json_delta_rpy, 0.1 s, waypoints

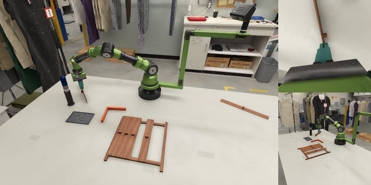R 78 -519 39, 1 0 -100, 65 -76 1, 2. Camera 987 174 691, -80 -21 -56, -24 97 -2

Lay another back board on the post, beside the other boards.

{"arm": {"position": {"x": 4.9, "y": 21.8, "z": 30.0}, "rotation": {"roll": -8.8, "pitch": -7.5, "yaw": 0.6}, "grip": 0.05}}
